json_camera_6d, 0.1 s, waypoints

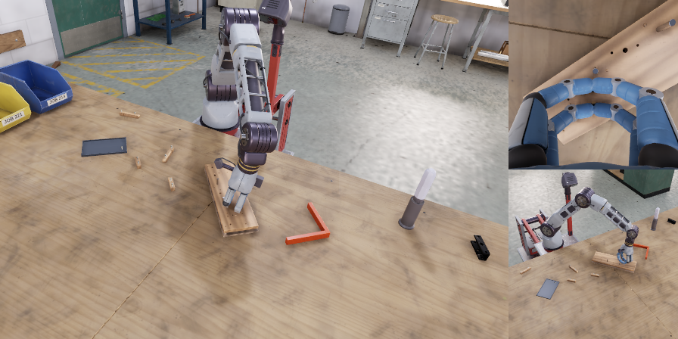R -61 103 1083, -29 73 62, 26 -56 79, 0, tips 18 -6 130, 18 5 130, -18 7 131, -18 -7 130. Base. Camera 764, 9 -80 -59
{"arm": {"position": [-0.061, 0.103, 1.083], "rotation": [-0.922, -0.387, 0.027, 0.259, -0.562, 0.785], "gripper": 0.000, "thumb": [0.018, -0.006, 0.130], "index": [0.018, 0.005, 0.130], "middle": [-0.018, 0.007, 0.131], "ring": [-0.018, -0.007, 0.130]}, "base": [0.000, 0.000, 0.000]}

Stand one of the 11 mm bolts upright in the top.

{"arm": {"position": [-0.062, 0.105, 1.087], "rotation": [-0.920, -0.390, 0.036, 0.268, -0.559, 0.785], "gripper": 0.000, "thumb": [0.018, -0.002, 0.128], "index": [0.018, -0.001, 0.126], "middle": [-0.018, -0.001, 0.126], "ring": [-0.018, 0.001, 0.125]}, "base": [0.000, 0.000, 0.000]}
